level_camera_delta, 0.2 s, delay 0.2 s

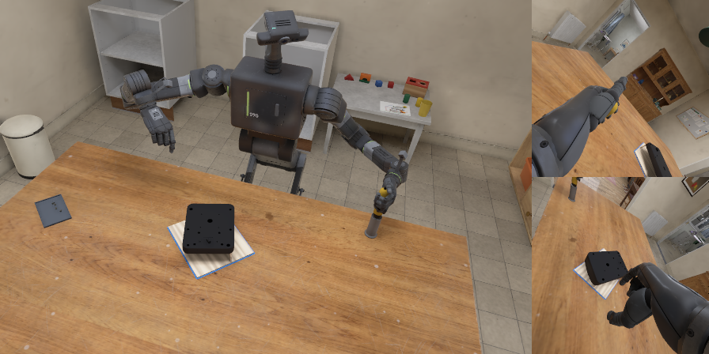R -290 831 1128, 0 100 0, 69 0 -72, 38, tips 15 10 124, 15 83 125, 6 43 74, -10 40 66, -21 39 60. L 428 928 1029, -95 0 -32, -32 0 95, 0, tips 65 -95 80, 22 -58 88, 5 -56 88, -12 -55 88, -31 -65 88. Base. Camera 1126, 5 65 76, 100 -7 0

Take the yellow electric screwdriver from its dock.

R500500500500500500501t499500500m500500500r500500500l500500500 L498496497496499502501t500501500i500503496m500503495r500503496l501505498 B500500500
